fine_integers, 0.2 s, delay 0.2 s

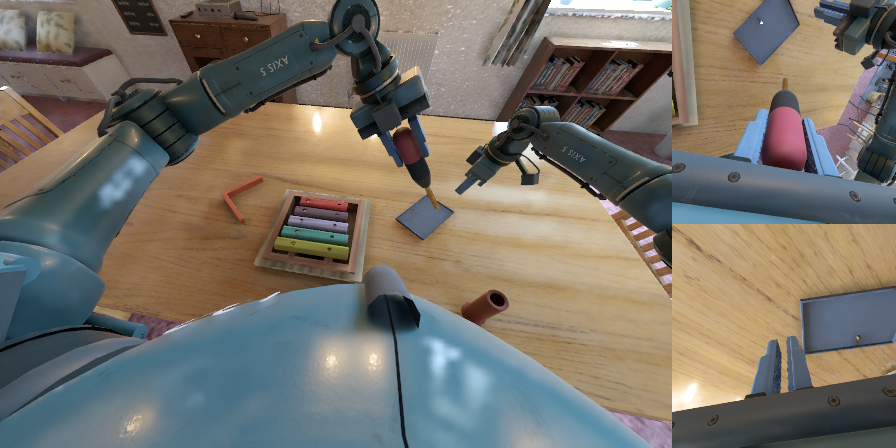R 612 -251 69, 12 19 -97, -83 56 0, 8. L 467 -59 256, -6 -57 -82, 0 -82 57, 35. Base. Camera 103 13 504, 59 11 -80, 18 -98 0
61213,-25127,6852,-13833,25931,1634,841,46671,-5923,25632,25295,-276,-719,3536,0,0,0

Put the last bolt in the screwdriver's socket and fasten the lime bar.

61164,-25113,6864,-13835,25929,1624,921,46634,-5883,25752,25261,-280,-712,0,-2466,6225,-14
